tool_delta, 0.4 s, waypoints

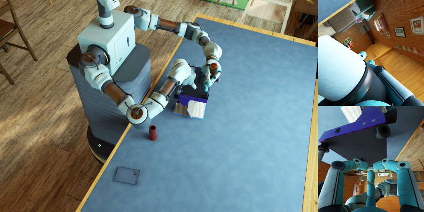R 173 1035 979, 29 82 50, -54 -28 79, 14, tips 0 -15 132, 13 7 133, -13 7 132. L 243 913 833, -18 0 -98, 98 -1 -18, 24, tips 0 -22 138, 16 -14 156, -15 -8 155. Base. Camera 2034, 1 79 61, 100 -1 0

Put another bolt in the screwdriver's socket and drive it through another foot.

R500500500500500500501t500501500i500500500m500500500 L512500502500501500502t511488491i500506500m500507499 B500500500
